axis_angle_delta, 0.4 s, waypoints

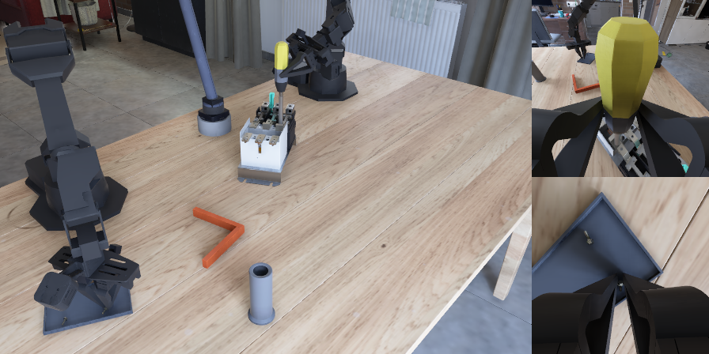R 397 -600 15, 0 0 -100, 90 43 0, 6. L 281 -17 253, -23 -85 -48, -96 27 0, 30. Camera 1019 -832 664, -59 60 -54, 72 69 -1

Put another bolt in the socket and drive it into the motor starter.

right position: 0.0 0.0 0.0; rotation: 0.84 0.07 -0.54 0.1; gripper: 0.0
left position: 0.1 0.1 -0.2; rotation: -0.97 0.26 -0.04 0.6; gripper: 1.9
